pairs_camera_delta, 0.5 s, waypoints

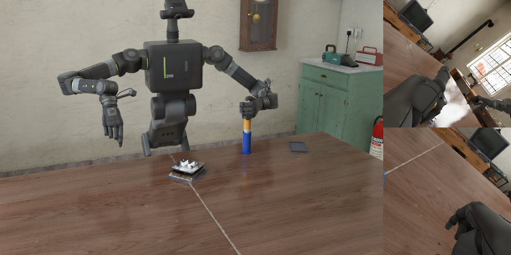R -290 54 1435, 3 94 33, 33 30 -89, 30, tips 16 16 124, 15 78 125, 6 44 74, -10 40 66, -22 39 59. L 195 -101 1622, -100 4 -6, -7 -32 94, 0, tips 54 -100 78, 22 -45 79, 5 -40 76, -12 -43 78, -31 -59 82. Base. Camera 671, -2 -94 -33

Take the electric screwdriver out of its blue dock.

R: position x=+0 y=+0 z=+0 grip=+1 thumb thumb_x=+0 thumb_y=+0 thumb_z=+0 index index_x=+0 index_y=+0 index_z=+0 middle middle_x=+0 middle_y=+0 middle_z=+0 ring ring_x=+0 ring_y=+0 ring_z=-1 little little_x=+0 little_y=+0 little_z=+0 | L: position x=+0 y=-1 z=+1 rotation rx=+0.5 ry=-0.3 rz=+0.2 thumb thumb_x=+1 thumb_y=+0 thumb_z=+0 index index_x=+0 index_y=+0 index_z=-4 middle middle_x=+0 middle_y=+0 middle_z=-4 ring ring_x=+0 ring_y=+0 ring_z=-2 little little_x=+0 little_y=+1 little_z=-1 | base forward=+0 left=+0 turn_left=+0.0
